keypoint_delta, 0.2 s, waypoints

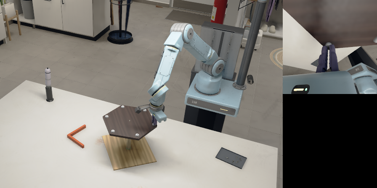R 125 1046 1322, -2 100 4, -46 -4 89, 6. Base. Camera 1266, 3 56 83, 100 -6 0

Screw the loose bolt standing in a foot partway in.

R500502497492500508513500502 B500500500
